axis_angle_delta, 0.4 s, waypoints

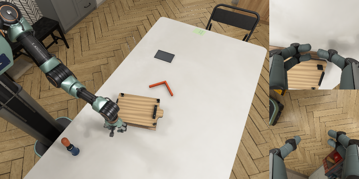R 408 -657 266, 2 -4 -100, 63 -77 5, 62, tips 0 -40 145, 12 39 147, -12 39 146. L 592 178 139, 0 0 -100, -91 -41 0, 11, tips 0 15 130, 12 -14 131, -12 -13 131. Base. Camera 909 -64 1088, -32 46 -83, 86 51 -5

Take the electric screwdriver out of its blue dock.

right position: 0.0 0.0 0.0; rotation: -0.04 0.64 0.76 0.7; gripper: 6.2; thumb: 0.0 0.0 0.0; index: 0.0 0.1 0.0; middle: 0.0 0.0 0.0
left position: 0.0 0.0 0.0; rotation: -0.83 0.34 -0.43 0.6; gripper: 10.8; thumb: 0.0 5.3 1.8; index: 0.0 -5.6 1.8; middle: 0.0 -5.7 1.8
base: 0.0 0.0 0.0
